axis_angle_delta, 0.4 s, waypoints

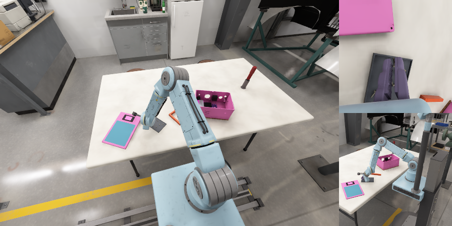R 603 190 802, 63 7 -77, 75 -32 58, 6. Base. Camera 14 165 1564, 61 -16 -78, -25 -97 0

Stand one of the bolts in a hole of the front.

position: 0.6 0.7 0.6; rotation: -0.61 0.12 0.79 31.7; gripper: 0.0
base: 0.0 0.0 0.0
